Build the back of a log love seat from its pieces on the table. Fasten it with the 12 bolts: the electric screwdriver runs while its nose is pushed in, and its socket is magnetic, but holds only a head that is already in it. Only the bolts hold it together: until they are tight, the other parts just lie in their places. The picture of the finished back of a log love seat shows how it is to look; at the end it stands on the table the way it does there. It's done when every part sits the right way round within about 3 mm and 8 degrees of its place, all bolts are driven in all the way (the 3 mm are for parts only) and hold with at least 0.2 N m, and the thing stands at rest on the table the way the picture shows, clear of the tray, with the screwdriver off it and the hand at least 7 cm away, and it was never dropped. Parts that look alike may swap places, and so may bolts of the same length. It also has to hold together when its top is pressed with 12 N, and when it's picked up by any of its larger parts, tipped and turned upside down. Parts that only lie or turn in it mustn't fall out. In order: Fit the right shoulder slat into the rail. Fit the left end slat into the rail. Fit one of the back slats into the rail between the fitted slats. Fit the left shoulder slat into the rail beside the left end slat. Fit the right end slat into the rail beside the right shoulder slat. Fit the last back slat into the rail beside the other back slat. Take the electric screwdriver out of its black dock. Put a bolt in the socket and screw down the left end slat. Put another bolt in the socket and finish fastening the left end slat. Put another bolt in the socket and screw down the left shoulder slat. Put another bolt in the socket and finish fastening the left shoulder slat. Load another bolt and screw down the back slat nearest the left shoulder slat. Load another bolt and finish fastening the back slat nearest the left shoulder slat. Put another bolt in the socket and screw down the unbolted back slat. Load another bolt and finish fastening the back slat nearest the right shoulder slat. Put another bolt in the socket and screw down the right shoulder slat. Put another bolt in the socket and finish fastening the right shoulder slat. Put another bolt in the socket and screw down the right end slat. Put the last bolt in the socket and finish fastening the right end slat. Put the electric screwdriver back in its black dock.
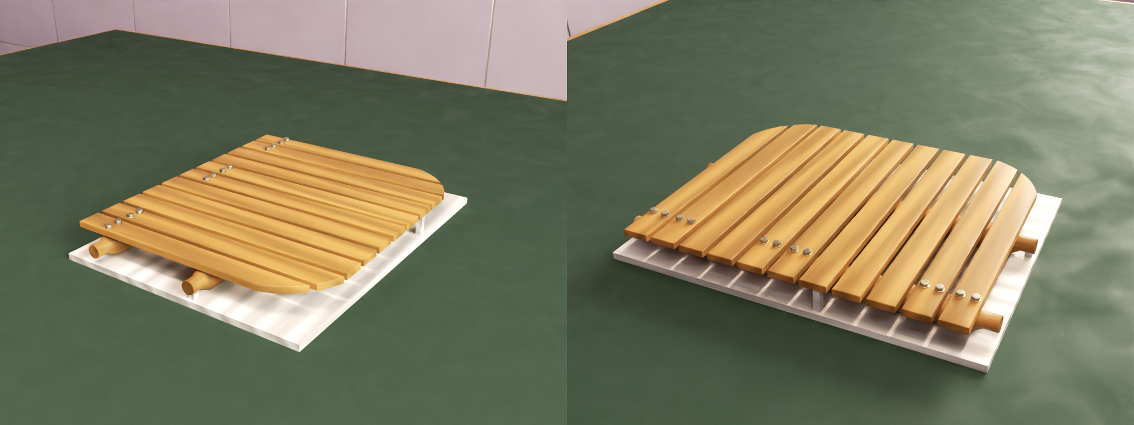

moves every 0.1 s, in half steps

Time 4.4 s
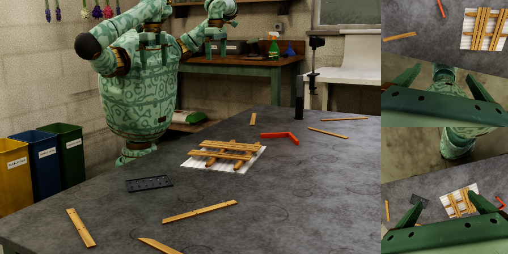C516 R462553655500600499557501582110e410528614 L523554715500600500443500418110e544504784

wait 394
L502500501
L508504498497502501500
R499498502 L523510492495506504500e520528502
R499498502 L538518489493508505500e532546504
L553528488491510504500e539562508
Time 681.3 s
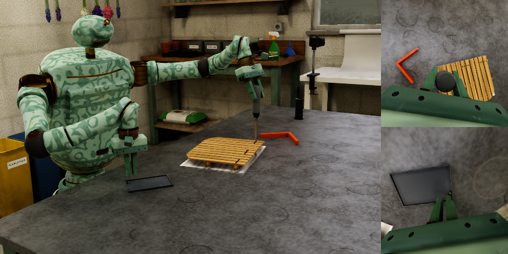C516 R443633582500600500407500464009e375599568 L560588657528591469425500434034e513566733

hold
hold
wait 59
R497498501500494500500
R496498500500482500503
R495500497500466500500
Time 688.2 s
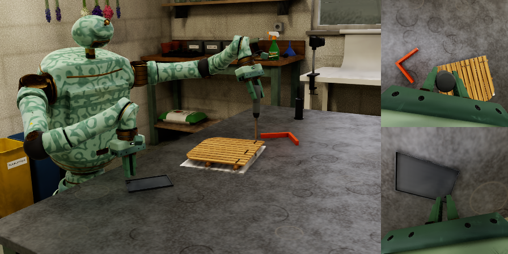C516 R442633581500600500430500428012e374600568 L560588657528591469425500434034e513566733

hold
hold
hold
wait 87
R499498502502500501497
R498498503505500503506
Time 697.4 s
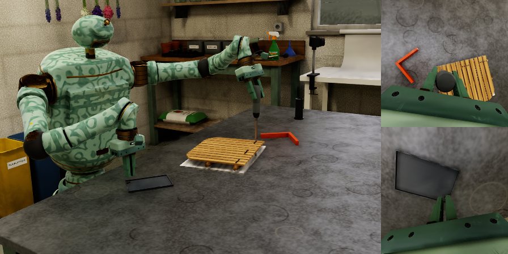C516 R442633581499600501431500428007e374600568 L560588657528591469425500434034e513566733

R496498507512500511500
R491498511520500521500e519458490
R490494513527500529492
R488492516531500531500
R490492517529500530500e533454498
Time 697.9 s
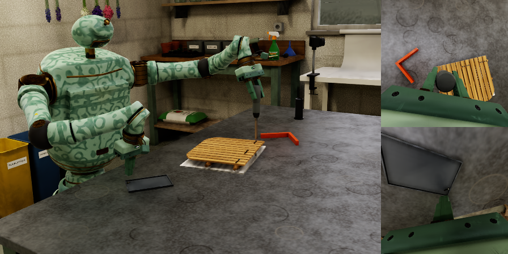C516 R440632584478595522431501428000e380591567 L560588657528591469425500434034e513566733

R491494511520500521500
R494496506514500512500
R495498504506500506500
hold
hold
hold
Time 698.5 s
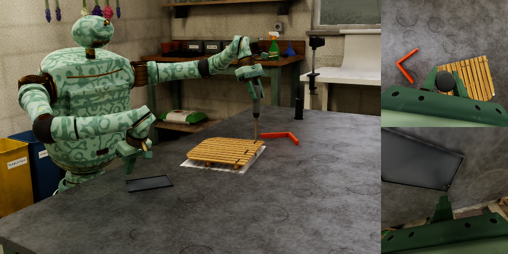C516 R439632585470591530431500428000e383586567 L560588657528591469425500434034e513566733

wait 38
R497500498
R497506494e498496499
R495512488
R495514481e497496498
R495516481
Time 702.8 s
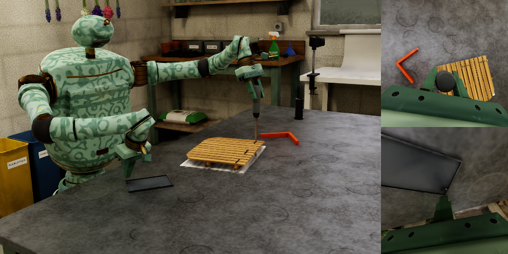C516 R438634583470591530431500428000e383586567 L560588657528591469425500434034e513566733

R496514486
R496514495
R498508499
R502504501
R507502504
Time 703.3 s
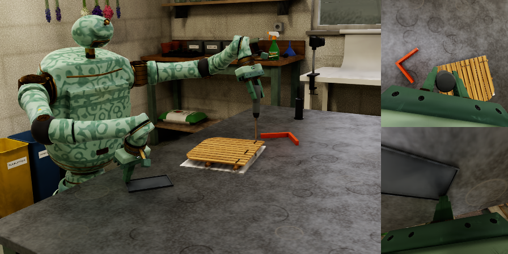C516 R438637581470591530431500428000e382587567 L560588657528591469425500434034e513566733

R512502507
R513502510
R513500510
R512498507
R509496505500500500514
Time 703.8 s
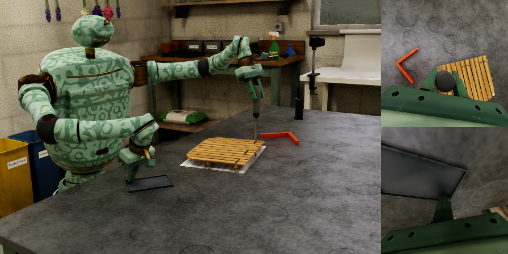C516 R442637582470591530431500428000e386587569 L560588657528591469425500434034e513566733

R500492504500500500507
R489484503500500500505
R478472506
R475468507
R480472507
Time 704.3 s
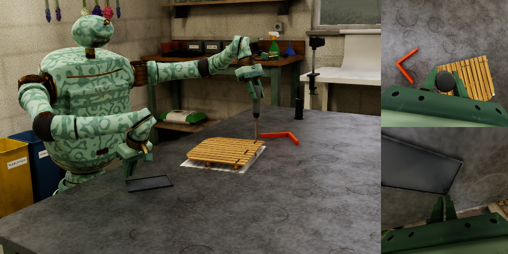C516 R439633583470591530431500428007e383584566 L560588657528591468425500434034e513566733

R486482504
hold
hold
hold
hold
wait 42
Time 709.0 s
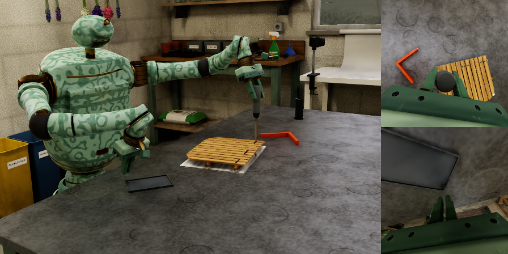C516 R437630584469590530431500428007e382582566 L560588657528591469425500434034e513566733

R498498499500500500493
R498504495
R500508491
R499508493
hold
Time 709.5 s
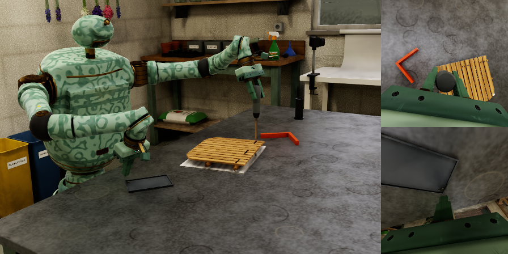C516 R437632582469590530431500428000e382583566 L560588657528591469425500434034e513566733

hold
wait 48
R499500502
R497506501
R497514501
R498518499
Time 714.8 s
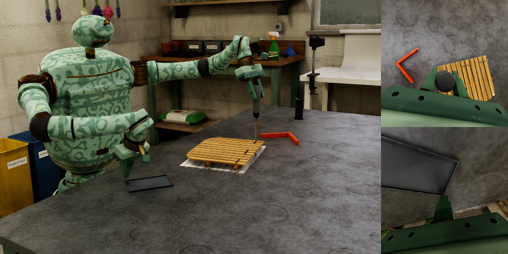C516 R437634582469590530431500428000e382584566 L560588657528591469425500434034e513566733

R500518500
R499514502
R499510502
R500504500
R504500498
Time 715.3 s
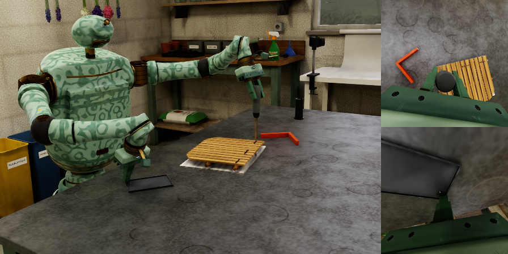C516 R437637582469590530431500428000e382587567 L560588657528591469425500434034e513566733

R508498493
R511498493
R512498491
R512498491
R512498491
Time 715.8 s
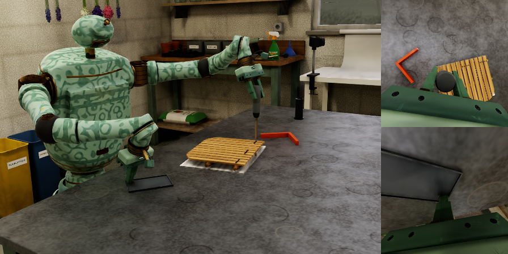C516 R441637580469590530431500428000e385586568 L560588657528591469425500434034e513566733

R511498493
R510498494
R504496500498500499514
R494490506498500499507
R482482511500500500496
